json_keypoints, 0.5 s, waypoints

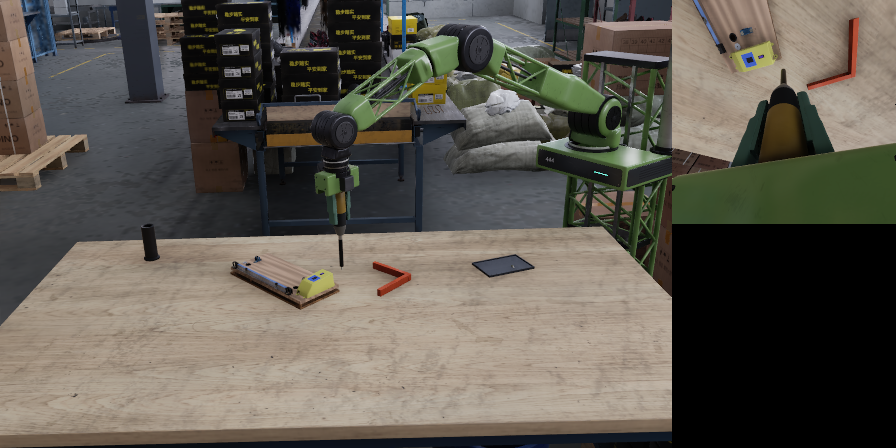R 1123 49 207, -2 2 -100, -98 -17 1, 34. Base. Camera 2016 1425 845, -50 -78 -37, -83 55 -3
{"arm": {"points": [1125.6, 46.0, 327.4, 1149.9, 53.6, 207.1, 1097.0, 44.3, 207.8]}, "base": [0.0, 0.0, 0.000]}

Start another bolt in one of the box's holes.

{"arm": {"points": [1125.4, 47.7, 303.7, 1145.0, 54.4, 183.5, 1101.8, 46.9, 184.0]}}
